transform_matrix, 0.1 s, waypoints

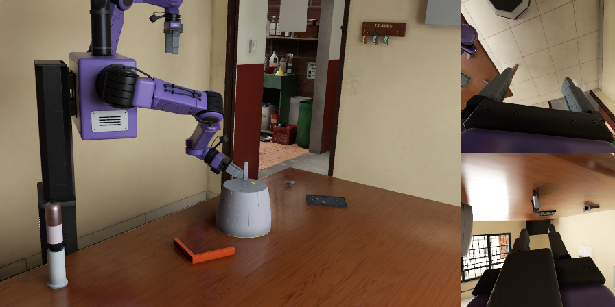R 552 -40 84, 73 -51 -46, 51 85 -13, 38. L 405 427 522, 0 0 -100, 0 100 0, 94. Base. Camera -165 -1579 619, 38 89 -26, 92 -39 4
right matrix: -0.460 0.512 0.726 0.552 0.145 0.850 -0.507 -0.040 -0.876 -0.128 -0.465 0.084; gripper: 0.038
left matrix: -1.000 0.000 -0.001 0.405 0.000 1.000 -0.001 0.427 0.001 -0.001 -1.000 0.522; gripper: 0.094
base: 0.000 0.000 0.000

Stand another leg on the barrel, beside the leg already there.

right matrix: -0.460 0.514 0.724 0.552 0.148 0.848 -0.508 -0.039 -0.875 -0.127 -0.466 0.070; gripper: 0.037
base: 0.000 0.000 0.001
